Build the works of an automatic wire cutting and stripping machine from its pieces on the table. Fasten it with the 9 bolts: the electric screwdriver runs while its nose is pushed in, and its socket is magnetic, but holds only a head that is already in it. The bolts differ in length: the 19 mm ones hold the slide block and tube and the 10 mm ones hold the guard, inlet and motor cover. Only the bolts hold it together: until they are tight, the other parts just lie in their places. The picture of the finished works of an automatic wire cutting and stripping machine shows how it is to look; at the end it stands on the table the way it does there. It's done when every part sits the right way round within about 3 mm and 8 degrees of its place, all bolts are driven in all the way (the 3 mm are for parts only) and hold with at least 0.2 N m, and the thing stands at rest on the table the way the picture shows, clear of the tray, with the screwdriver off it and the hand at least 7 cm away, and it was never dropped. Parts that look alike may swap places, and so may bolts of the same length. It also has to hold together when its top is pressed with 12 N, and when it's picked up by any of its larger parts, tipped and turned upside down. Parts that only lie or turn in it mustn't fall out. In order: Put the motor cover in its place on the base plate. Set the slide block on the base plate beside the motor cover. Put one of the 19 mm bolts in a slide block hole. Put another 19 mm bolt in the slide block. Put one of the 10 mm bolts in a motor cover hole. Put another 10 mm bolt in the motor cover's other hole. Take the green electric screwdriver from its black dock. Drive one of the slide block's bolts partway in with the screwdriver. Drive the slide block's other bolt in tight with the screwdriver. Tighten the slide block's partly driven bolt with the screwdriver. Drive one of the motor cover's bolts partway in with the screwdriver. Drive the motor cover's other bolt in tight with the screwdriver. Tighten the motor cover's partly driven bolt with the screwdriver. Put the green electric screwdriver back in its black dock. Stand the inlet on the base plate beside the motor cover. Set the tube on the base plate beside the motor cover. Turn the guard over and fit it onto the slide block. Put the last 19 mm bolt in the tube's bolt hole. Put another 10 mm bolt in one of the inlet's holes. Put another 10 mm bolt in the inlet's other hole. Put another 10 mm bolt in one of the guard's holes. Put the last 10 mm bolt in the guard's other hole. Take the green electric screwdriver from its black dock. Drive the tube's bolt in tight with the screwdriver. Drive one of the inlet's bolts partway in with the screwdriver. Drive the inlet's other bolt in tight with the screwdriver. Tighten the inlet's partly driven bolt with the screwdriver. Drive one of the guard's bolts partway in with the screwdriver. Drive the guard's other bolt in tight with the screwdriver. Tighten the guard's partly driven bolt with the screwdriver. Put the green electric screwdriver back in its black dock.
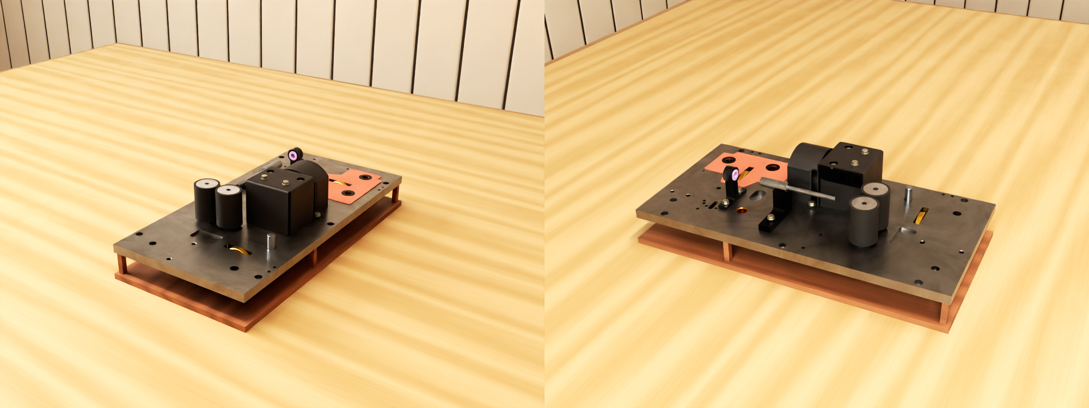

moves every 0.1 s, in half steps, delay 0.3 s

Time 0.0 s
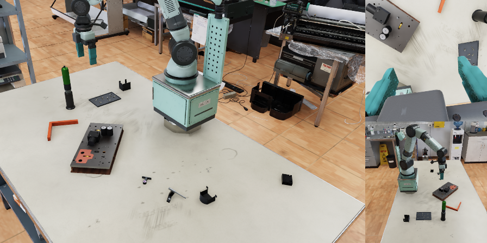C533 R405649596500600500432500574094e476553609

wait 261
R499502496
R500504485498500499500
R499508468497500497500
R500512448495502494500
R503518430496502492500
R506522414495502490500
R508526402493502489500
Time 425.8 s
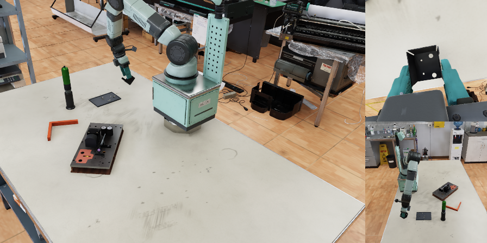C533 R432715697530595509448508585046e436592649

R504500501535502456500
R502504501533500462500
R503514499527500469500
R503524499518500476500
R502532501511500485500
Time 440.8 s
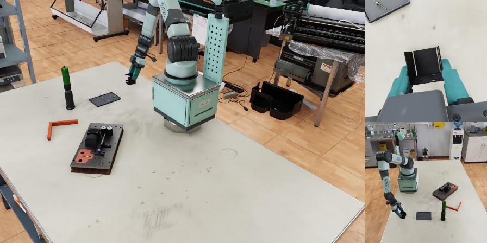C533 R438717700466592482452500588046e482588687

hold
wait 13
R498498499
R494496494499498496500
R486490483501496490500
R474482469503492482500
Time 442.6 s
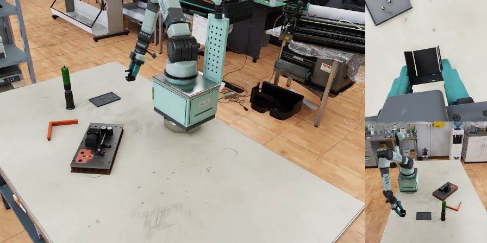C533 R438712700466592482452500588046e482584684

R463476457504490474500
R455472444506488466500
R450468434508486463500
R449468427511484459500
R452470426515484461500
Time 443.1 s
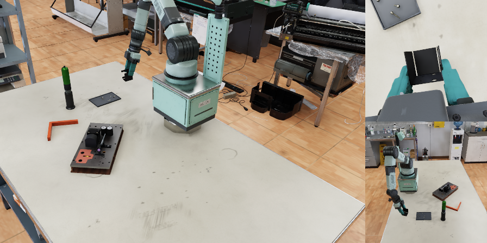C533 R433709694479596482448505586046e468580674

R454474420518484462500
R458480420520484462500
R461484417522482463500
R464490415524482464500
R466498414528482465500e456546373
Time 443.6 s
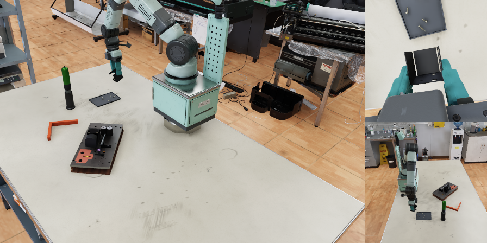C533 R420701675515599492441515579046e444578641

R473504414531482468500
R478512411532482470500
R479518414533482475500
R483524415534480477500
R488526417536480478500
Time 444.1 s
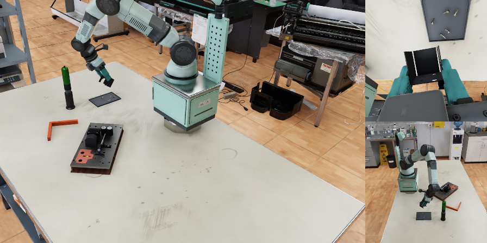C533 R411699652545587520434517573046e431589609

R494530419538482480500
R497536417536482484500
R499540418536480486500
R501542425535480488500
R503544438530484493500
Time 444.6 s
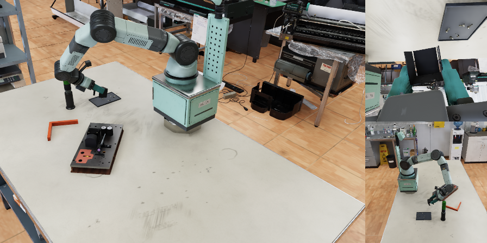C533 R407705630555564554425510565046e428609580

R504546453521488494500
R503546471512492495500
R503544484507496498500
R502532494
R501524498
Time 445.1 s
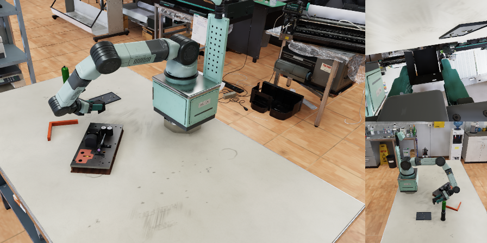C533 R407716612550540577416500554046e433633562

R499516502500500500500
R499508502
hold
hold
hold
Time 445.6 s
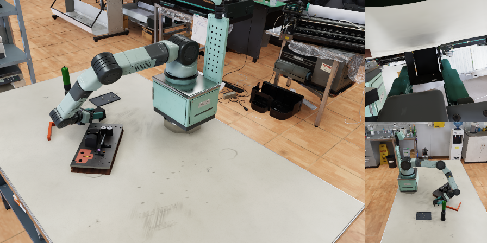C533 R407725609549537579415499552046e433642562

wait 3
R500502500
R500504500
R500506500
R500506500
R500506500
R500500500
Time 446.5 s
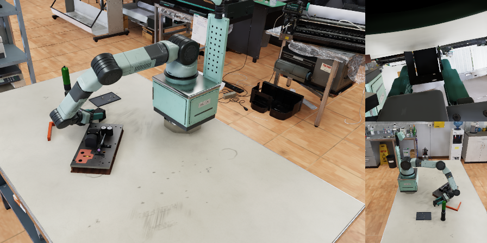C533 R407725610548537579415499552046e433643562

hold
hold
hold
hold
hold
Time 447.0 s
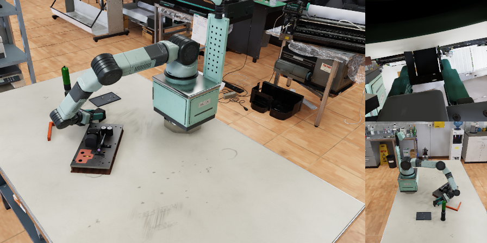C533 R407726610549537579415499552046e433643562

hold
R500500500500500500514
R500500500500500500509
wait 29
R501500498
R497498495
R495494490500500500504
R489486482
R485480474499500502500
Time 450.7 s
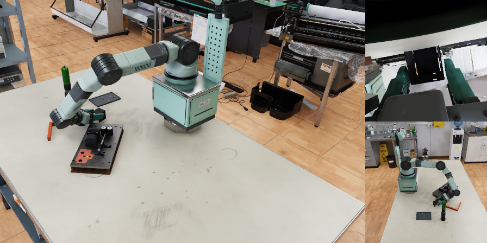C533 R407726609549537579415499552055e433643562

R484474472498502506500
R484468476498508514504
R488466484494514525500
R495470494494518534503
R503476503491524541500
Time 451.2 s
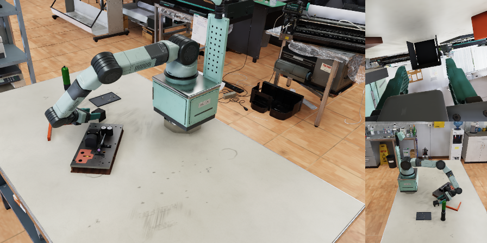C533 R404721604548539578416497553063e433641562

R505480510488528544503
R507480513488532544500
R507480513489534543503
R507480511489536543500
R505480510487538540503
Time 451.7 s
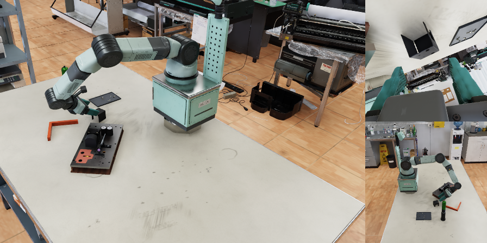C533 R403714604546561565434475571069e435623561

R505482510486538538500
R507482511485540535500
R508484509485542533500
R505484510485544533505e514446529
R503486509484544531500
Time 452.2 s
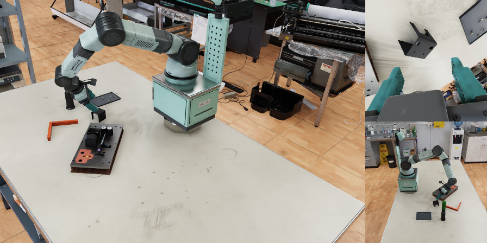C533 R405709606537583542474466590075e438604566

R504486508481544528503
R506486508480546525500
R506490508480544523500
R506498506481540519500
R506510506484534516503
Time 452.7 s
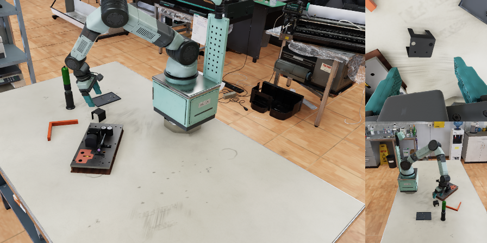C533 R406705609523596515521480596083e442589576

R506526502488524511500
R506540500492516506500
R507546498
R505542497
R503530497
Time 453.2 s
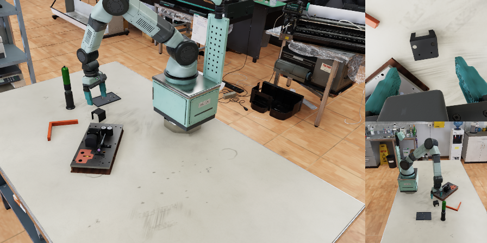C533 R408708610510599496551498586086e441581589

R500516500499500502500
hold
hold
hold
hold
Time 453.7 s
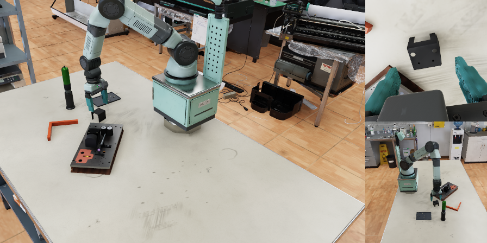C533 R409716610509599495553500585086e436586592

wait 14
R500500500500500500503
R500502500500500500503
R500504500500500500494
R500506500
R503508499500500500489
R503510499
R502512501498500499496
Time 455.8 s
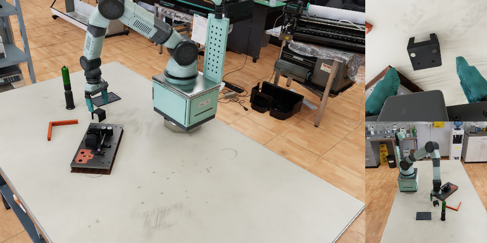C533 R409716610509599495553500585087e436586592

R500512500
R502510501500500500496
R503510499
R503510499500500500496
R500510500
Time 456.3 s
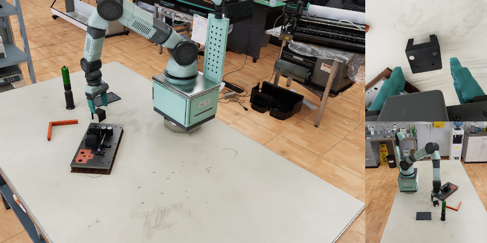C533 R409719610509599494553500585072e435588594

R500510500
R501510498
R501510498
R500510500
R500510500500500500503
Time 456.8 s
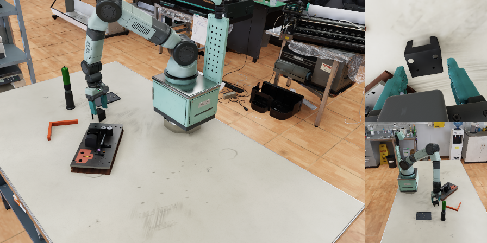C533 R410722610509599494553500585064e433589594

R500510500
R502512501500500500496
R502510501
R501506498
hold
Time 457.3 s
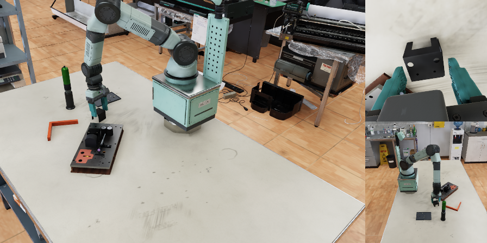C533 R410725609509599494553500585067e432591594

R500502500
hold
R500500500
hold
hold
hold
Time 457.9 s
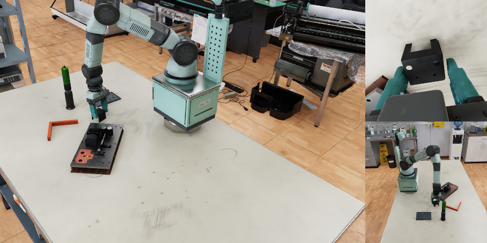C533 R410726609509599494553500585062e431593595

hold
hold
R500500500500500500478
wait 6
R500498500
R500494500
R500482500
R500468500
R500456500
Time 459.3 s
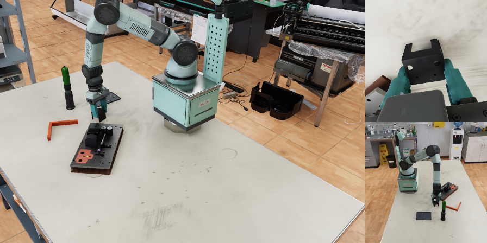C533 R410726609509599494553500585051e431593595

R500450500e529468480
R500456500
R500466500
R500480500
hold
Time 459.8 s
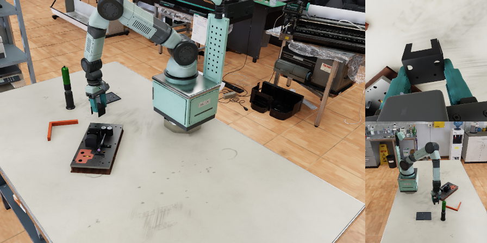C533 R410717609509599494553500585051e436586593

hold
hold
hold
hold
hold
hold
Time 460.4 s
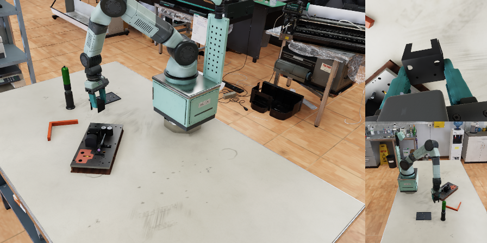C533 R410712609509599494553500585051e439583591

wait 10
R500500500500498500500
R499496496500492500500
R498490487500486500500
R497484476501474503500
R496480467501462503500
R496476461499452502500
R497474455499446502500
R497472451501444503500
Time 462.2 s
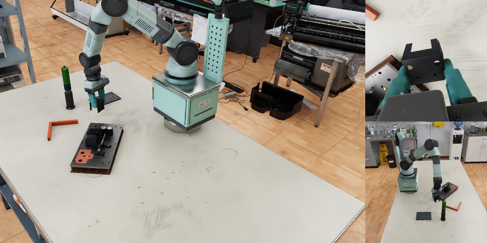C533 R410711607509599496543500590051e440582589

R497472449502442501500
R499472449500442500500
R501476450500444500500
R502478448499444502500
R504482449500444500500
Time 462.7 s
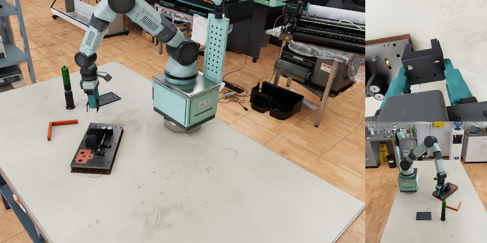C533 R409704594508600501494500600051e447577584

R505484449500442500500
R507484452502444501500
R507486450502444501500
R507488450501444498500
R509490451501442498500
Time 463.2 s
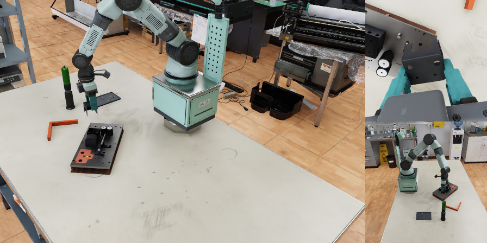C533 R409698581507600505444500583051e453574580

R511492451503444499500
R514492450502444501500e519498479
R513496452503446499500
R512506456501454498500
R511518466501462498500
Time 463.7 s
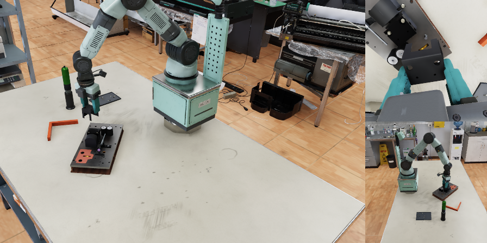C533 R412695568504599509410499544051e458572576

R509528478500474500500
R504534487500486500500
R501530496
R500526500
R500516500
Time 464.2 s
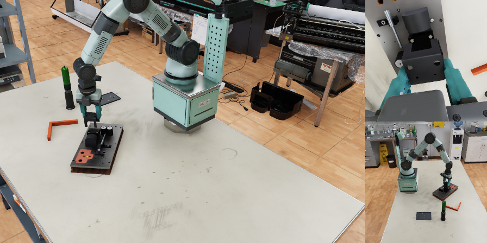C533 R415698558501599511400500506051e459575571

R500510500
hold
hold
hold
hold
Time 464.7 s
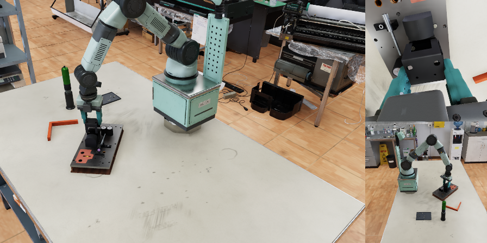C533 R415704557501599511400500504051e456578569

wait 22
R500502500
R501504503
R501508503
R500510500
R501510498
R501510498
R500510500
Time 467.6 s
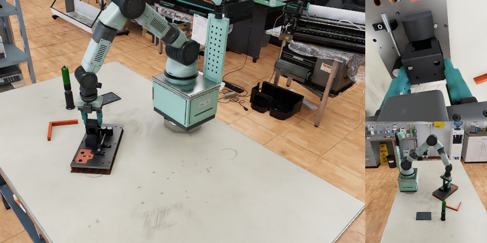C533 R415706557501599511400500504051e456579569

R500510500
R500510500
R500512500
R500510500
R500510500
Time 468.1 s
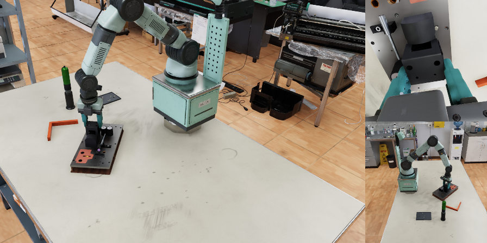C533 R415708557501599511400500504051e454581568

R500510500
R501512498
R501512498
R500510500
R500510500
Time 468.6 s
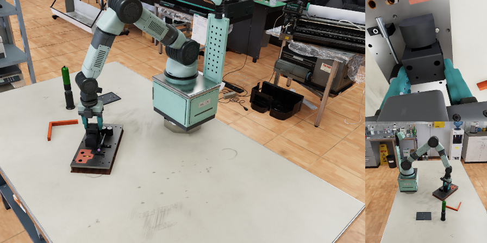C533 R415711557501599511400500504051e453583567

R500510500
R500510500
R500510500
R500510500
R497508501
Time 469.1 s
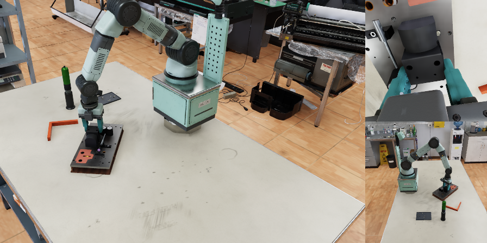C533 R415714557501599511400500504051e452585566

R497506501
R500504500
R500504500
R500504500
R500506500
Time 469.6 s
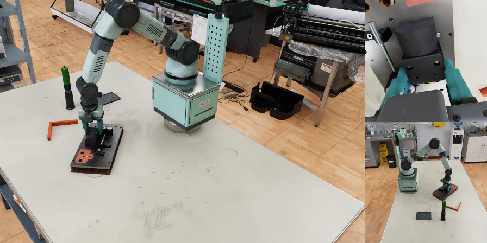C533 R415717557501599511400500504051e451586566

R500500500
hold
hold
hold
hold
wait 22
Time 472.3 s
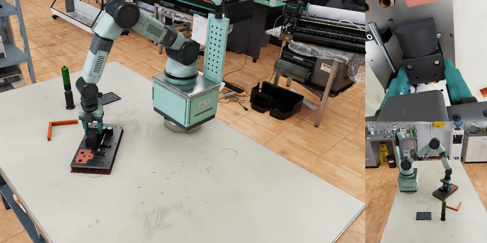C533 R415717557501599511400500504051e450587566

hold
hold
hold
hold
hold
R500500500500500500514
R500500500500498500509
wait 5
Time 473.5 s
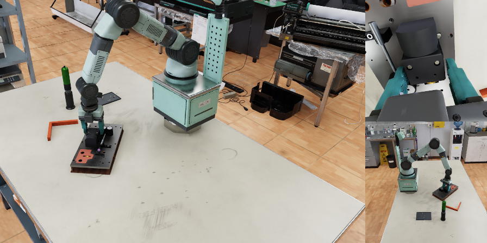C533 R415717557500599511400500503060e450587566

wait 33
R500496500
R500488500500500500504
R501478498
R501466498500502500503
R497454503502502501500
R492452512503500503500
R482456530507502504500
R473464552510504507496
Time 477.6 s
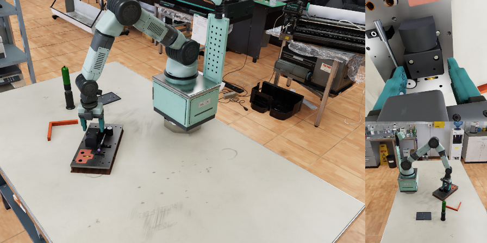C533 R415712557500599511400500504064e452583567

R465474579514504509500
R464484596518506510496
R466492602520506509500
R470496604522506509496
R475498607523508507500
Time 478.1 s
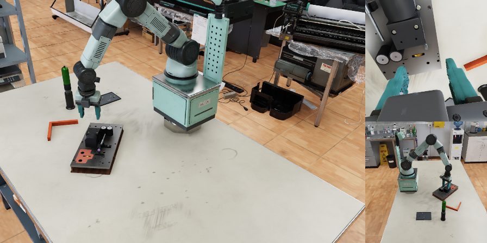C533 R409702568496598518400494506059e457577571

R479498607523508505497
R485500608525508501500
R491504608525508500496
R499508611525508500500e476538482
R504510606524508497496
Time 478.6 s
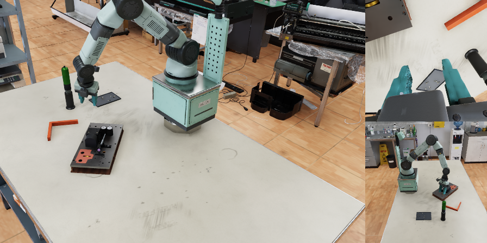C533 R402700596491592538402486510048e454579570

R510514608525508493500
R515518605525510493496
R523522606526510491500
R529522601523510488496
R535524597523512486500
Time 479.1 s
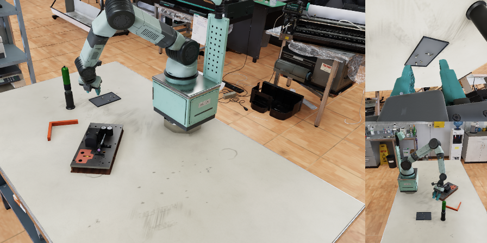C533 R402702625497582558402486515040e447589568

R539526596524512484497
R538532587519512485500
R535536576517510486500
R530540558512508489500
R522544536509506492500e479566506
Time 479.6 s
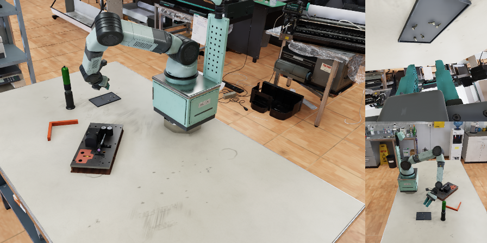C533 R410709652513566574403493522029e435606569

R513544519
R504540508503500499503
R499530502
R498518499
hold
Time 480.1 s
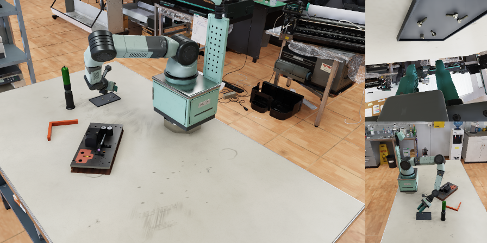C533 R417720666523557579404499529029e428624572

R501502498498500499496
hold
R500500500500500500500
hold
hold
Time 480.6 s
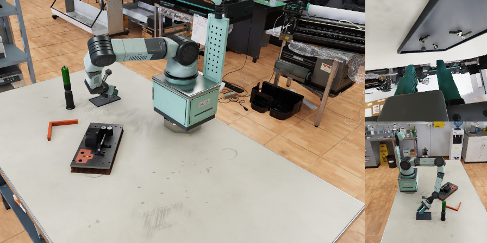C533 R417724666523557579404500529029e427628573

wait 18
R500500500500500500495
R501502503
R501506503500498500491
R501512504500496500500
R501518509500494500496
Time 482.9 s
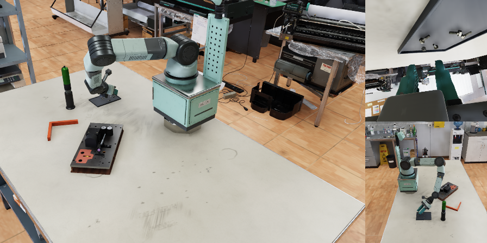C533 R417724666523557579404500529024e427628573

R501518509500494500500
R502512507500494500500
R501506503
hold
hold
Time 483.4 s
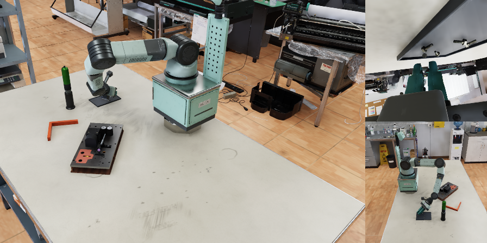C533 R417728668521557580403500525011e427632572

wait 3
R499502502
R497504501
R500508500
R501508498
R501508498
